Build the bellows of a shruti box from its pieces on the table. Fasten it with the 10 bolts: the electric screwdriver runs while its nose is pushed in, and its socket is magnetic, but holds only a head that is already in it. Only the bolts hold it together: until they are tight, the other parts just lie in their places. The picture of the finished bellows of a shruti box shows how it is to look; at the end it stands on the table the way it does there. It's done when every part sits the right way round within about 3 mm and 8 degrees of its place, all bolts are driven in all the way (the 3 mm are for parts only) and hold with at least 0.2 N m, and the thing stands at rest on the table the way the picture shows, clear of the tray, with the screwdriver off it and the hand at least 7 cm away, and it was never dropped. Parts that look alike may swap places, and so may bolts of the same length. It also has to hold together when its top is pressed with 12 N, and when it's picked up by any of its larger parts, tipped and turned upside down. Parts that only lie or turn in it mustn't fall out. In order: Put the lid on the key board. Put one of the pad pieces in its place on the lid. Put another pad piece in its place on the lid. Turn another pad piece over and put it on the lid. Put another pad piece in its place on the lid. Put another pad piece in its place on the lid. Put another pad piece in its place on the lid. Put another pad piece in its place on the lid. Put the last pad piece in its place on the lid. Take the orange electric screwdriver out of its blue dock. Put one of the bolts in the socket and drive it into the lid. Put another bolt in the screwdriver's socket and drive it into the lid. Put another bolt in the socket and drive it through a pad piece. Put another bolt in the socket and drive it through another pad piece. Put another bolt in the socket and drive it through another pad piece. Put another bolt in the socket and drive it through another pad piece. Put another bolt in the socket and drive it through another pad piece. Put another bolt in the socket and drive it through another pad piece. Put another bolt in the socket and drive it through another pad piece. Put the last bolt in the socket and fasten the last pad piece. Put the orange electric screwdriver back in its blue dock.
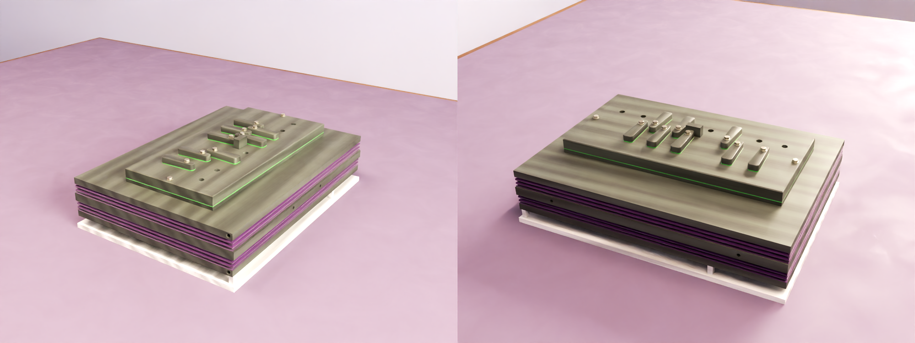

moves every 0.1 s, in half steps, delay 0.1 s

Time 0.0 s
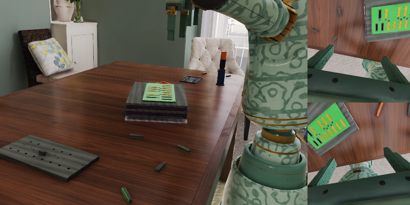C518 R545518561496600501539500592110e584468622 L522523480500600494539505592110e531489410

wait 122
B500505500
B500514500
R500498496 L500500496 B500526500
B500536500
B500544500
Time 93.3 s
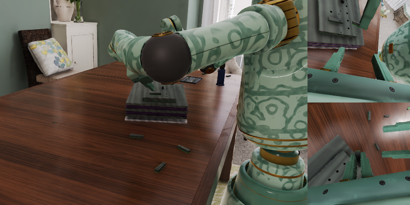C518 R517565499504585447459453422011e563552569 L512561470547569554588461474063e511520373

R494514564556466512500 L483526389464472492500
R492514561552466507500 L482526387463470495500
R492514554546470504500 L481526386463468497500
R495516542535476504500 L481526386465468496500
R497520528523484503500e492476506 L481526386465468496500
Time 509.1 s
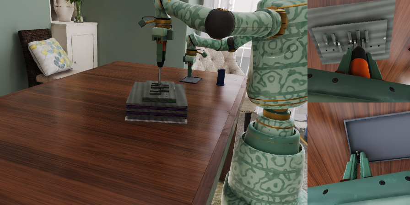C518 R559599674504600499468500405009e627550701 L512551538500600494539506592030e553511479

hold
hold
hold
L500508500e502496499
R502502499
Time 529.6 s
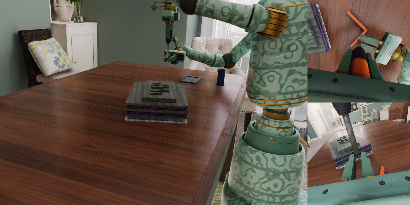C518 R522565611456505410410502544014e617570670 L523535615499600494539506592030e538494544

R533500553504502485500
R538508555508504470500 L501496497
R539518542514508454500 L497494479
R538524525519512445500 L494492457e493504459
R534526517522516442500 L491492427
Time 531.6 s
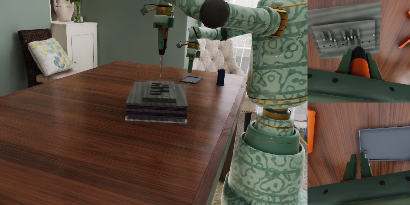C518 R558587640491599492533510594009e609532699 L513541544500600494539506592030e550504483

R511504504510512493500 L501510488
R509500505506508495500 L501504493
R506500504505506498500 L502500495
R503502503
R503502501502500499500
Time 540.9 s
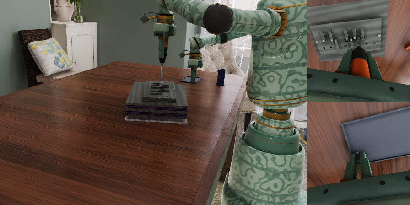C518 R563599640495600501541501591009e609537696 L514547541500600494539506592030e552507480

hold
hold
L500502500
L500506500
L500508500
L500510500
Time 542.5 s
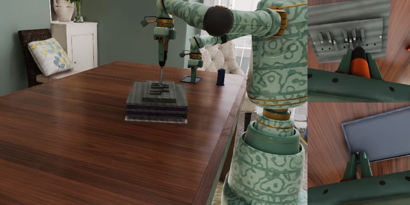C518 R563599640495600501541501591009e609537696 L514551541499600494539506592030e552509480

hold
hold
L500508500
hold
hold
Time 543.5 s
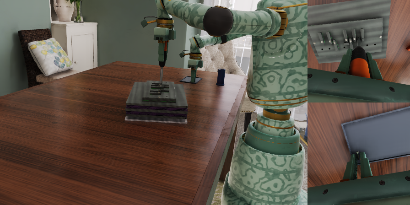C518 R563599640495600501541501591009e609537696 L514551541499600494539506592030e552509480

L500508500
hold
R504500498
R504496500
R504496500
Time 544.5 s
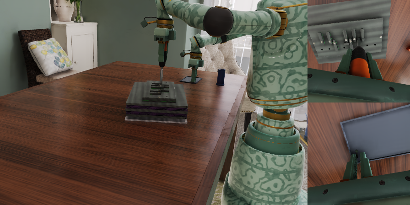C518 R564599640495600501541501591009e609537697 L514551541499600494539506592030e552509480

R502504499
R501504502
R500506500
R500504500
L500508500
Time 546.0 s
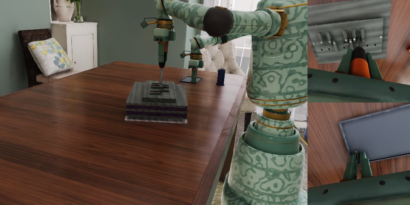C518 R564600640495600501541501591009e609538697 L514552541500600494539506592030e552509480

hold
hold
L502508499
hold
L500508500
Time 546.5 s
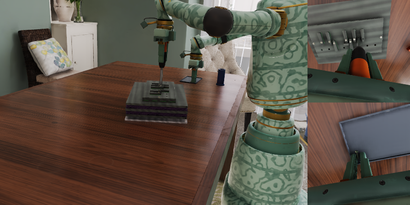C518 R564600640495600501541501591009e609538697 L514552541499600494539506592030e552509480

R500500500500502500491 L500508500
hold
R500498500500500500500
R500482500
R497462499498498501500
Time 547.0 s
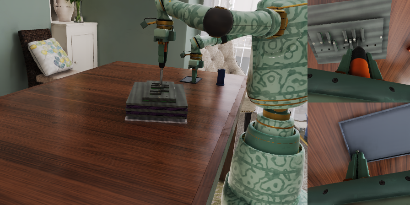C518 R564600640496600501542501591002e609537697 L514552541500600494539506592030e552509480

R485452491487486506500 L500508500
R472452482477472513500
R461464472470462520500
R457476467466458526500
R456484465466456531500
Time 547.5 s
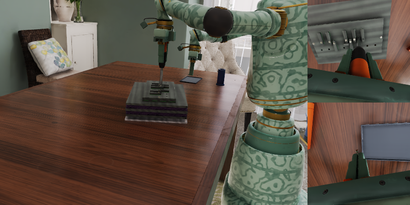C518 R557588635485596479516524596002e612538699 L514552541500600494539506592030e552509480

R457488467467456535500e533552496
R457486469467458539500
R456484470468460541500
R455482468471462544500
R456482465473464547500
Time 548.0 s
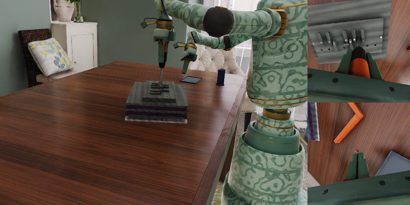C518 R547584628471580448473546585002e618547698 L514552541500600494539506592030e552509480

R456480465472468550500
R454478466473470552500
R455478468476472555500
R455478468477476556500
R457478469477480556500
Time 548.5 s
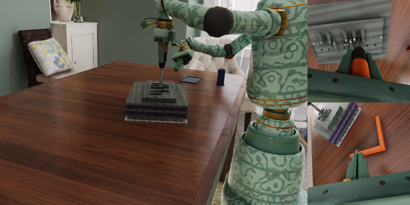C518 R533578618459545421428537558002e621561688 L514552541500600494539506592030e552509480

R460478470477482556500
R463478473482488552500
R469482479485492544500
R477486484489494534500
R484490490492496526500
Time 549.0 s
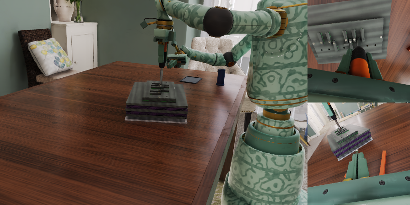C518 R524573612456513411411510545002e619570674 L514552541500600494539506592030e552509480

R490494492495500518500
R492496493496500511500
R494498496498500505500
R497498497498500505500
hold
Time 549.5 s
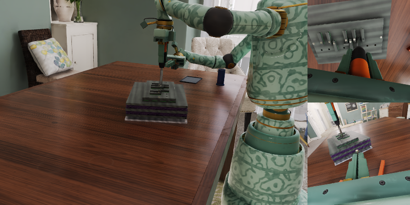C518 R522572611455506411411502545002e618571670 L514552541500600494539506592030e552509480

hold
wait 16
L502502499
L502490499
L500474500
L501460502
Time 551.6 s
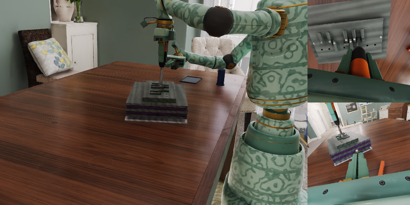C518 R522572611455505411411502545002e618571669 L514551541500600494539506592030e552509480

L503448521
L508454556
L509466588
L510476605
L514482608
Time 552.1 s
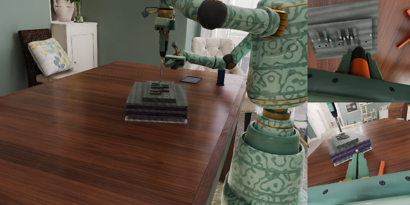C518 R522572611455505411411502545002e618571669 L515541554500600493539506592030e545502492

L516484607
L516484607
L515482605
L515482605
L516486607
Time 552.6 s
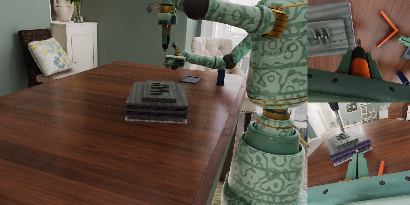C518 R522572611455505411411502545002e618571669 L519537582500600493539506592030e537495515

L517492604
L517492600e498496593
L514492588
L512494569
L506498548
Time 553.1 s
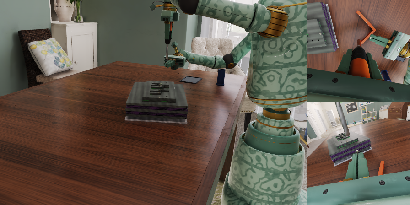C518 R522572611455505411411502545002e618571669 L522535606500600493539506592030e537493535

L503498531
L503498521
L501498513
L501498506
L501498502
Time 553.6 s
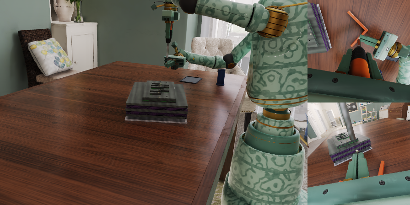C518 R522572611455505411411502545002e618571669 L523535614500600494539506592030e538493543

hold
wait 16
R502494499
R503486501
R503480501
R504476500
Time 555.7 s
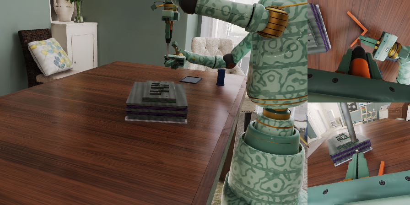C518 R522571611455505411411502545002e618571669 L523535615500600494539506592030e538493544

R504478498
R502480499
R500484500
R500486500
R501486502
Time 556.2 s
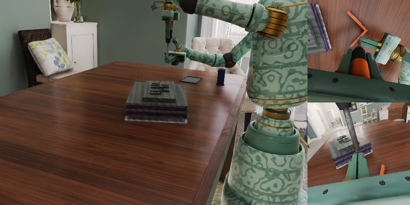C518 R522566611455505411411502545002e618569671 L523535615499600494539506592030e538493544

R501484502
R500482500
R499482498
R500484500
R500486500
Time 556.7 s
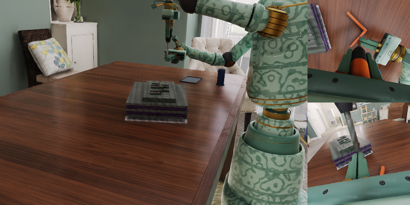C518 R522564611455506411411502545002e617568672 L523534615499600495539505592030e538493544

R502490499
R501496497
R501504497
R503508497
R504506498
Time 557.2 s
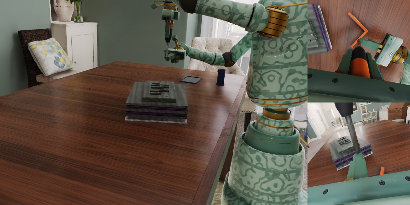C518 R522564611455506411411502545000e617569672 L523534614498600493539507592030e539492544

R500498500500500500500 L502496499500500500500
hold
hold
R502500499
hold
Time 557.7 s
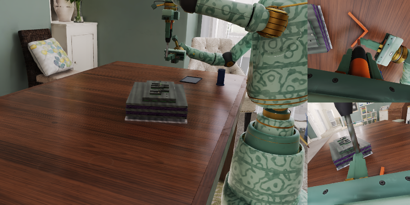C518 R522564611455505411411502545000e617569672 L523534614499600493539507592030e539492544

hold
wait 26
R502498499500500500514
hold
hold
hold
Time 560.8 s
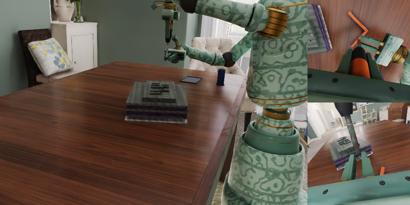C518 R522564611455505411411502545014e617569672 L523534614499600493539507592030e539492544

hold
R508498512
R518494529
R533494553507500497500
R547498571516500493500
R560504580531500486500 L500494485
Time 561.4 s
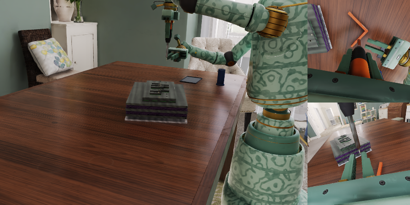C518 R526563619455509411411502545014e620568677 L523534614499600493539507592030e539492544

R570512582543498478500 L496490467
R573516583550498475500 L492488438
R571516589553498472500 L485490414
R572514590553500472500 L484492402
R575514593554498473500 L485496399
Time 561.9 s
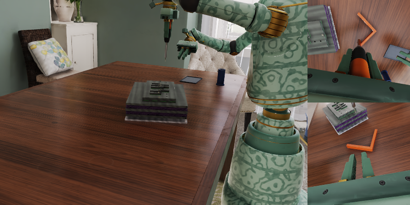C518 R546568645463556426411502546014e633550703 L520533598498600493539507592030e537492527

R577516597554498473500 L488500400e505514410
R577514601555498471500 L484500397
R576512600555500471500 L483500396
R581508597554500473500 L484496393
R580506589552500474500 L484500393
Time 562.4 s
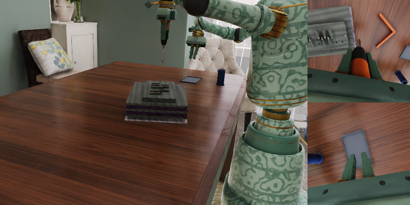C518 R565571668479588458412501547014e640536713 L516533574499600493539507592030e539494508

R570502578546500475500 L480504397
R554500561537498479500 L484512411
R539498548528498485500 L490518425
R528498533521500488500 L497522444
R519498522514500492500 L498524461
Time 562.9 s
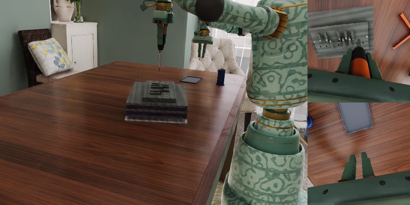C518 R580571686496599491411500547014e646525717 L512537550499600493539507592030e547500488

R513502514508500494500 L497524475
R509502511505500498500 L499520483
R507500506504500498500 L500512489
L501508493
L500504496
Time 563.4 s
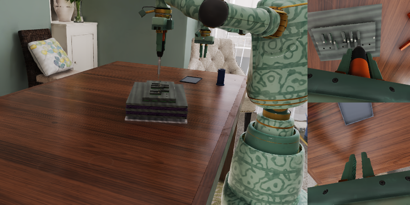C518 R582571689498600495411501547014e646524717 L511542545499600493539507592030e549503484

R500500500
hold
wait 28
L504500500
L507506501
L509510500
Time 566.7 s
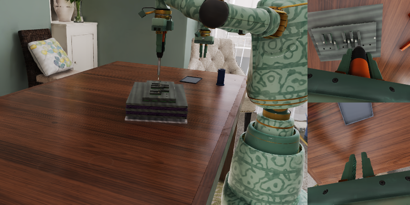C518 R582571689499600495411501546014e646524717 L511543545499600493539507592030e549503484

L508510499
L504506500
L502504499
L500504500
L502504499
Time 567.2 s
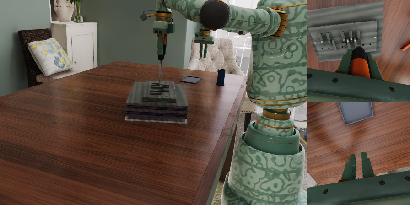C518 R582571689499600495411501546014e646524717 L513545545499600493539507592030e550504483

L502502499
L500502500
L500502500
L502502499
L502504499
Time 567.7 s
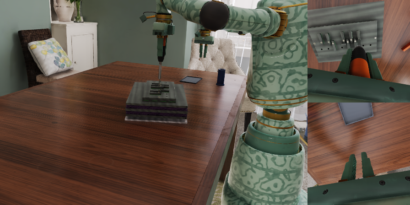C518 R582571689499600495411501546014e646524717 L513547545499600493539507592030e550505483

hold
hold
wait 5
L501498497
L499496498
L500496500
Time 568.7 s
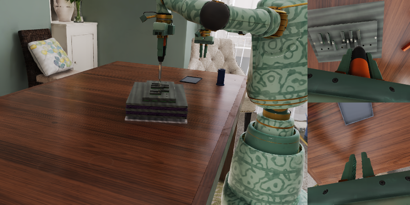C518 R582571689499600495411501546014e646524717 L513547545499600493539507592030e550505483

L503496501
hold
L502500499
L502502499
L502504499
hold
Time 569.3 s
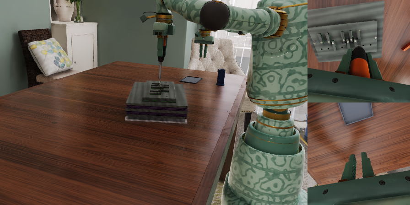C518 R582571689499600495411501546014e646524717 L513547545499600493539507592030e550505483

L500504500
hold
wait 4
L502500499
L502496499
L502494499
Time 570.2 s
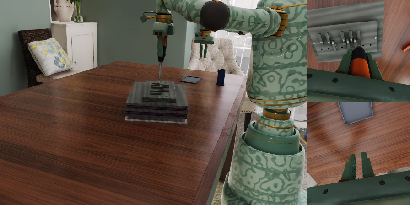C518 R582571689499600495411501546014e646524717 L513547545499600493539507592030e550505483

hold
hold
hold
L500502500
L500504500
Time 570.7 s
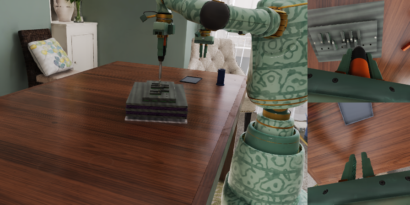C518 R582571689499600495411501546014e646524717 L513547545499600493539507592030e550505483

L502504499
hold
hold
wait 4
L502500499
L502498499
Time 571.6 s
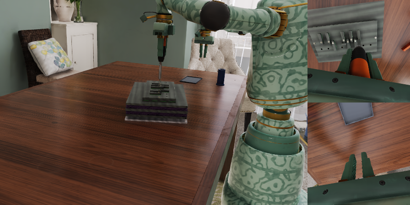C518 R582571689499600495411501546014e646524717 L513547545499600493539507592030e550505483

L502496499
L501494502
hold
L503498501
L504502498
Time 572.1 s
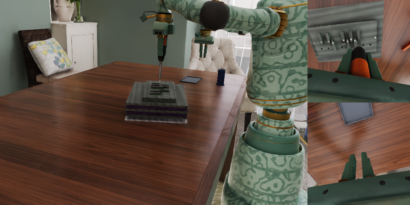C518 R582571689499600495411501546014e646524717 L513546545499600493539507592030e550505483

L502504499
hold
L501500502
hold
L502498499
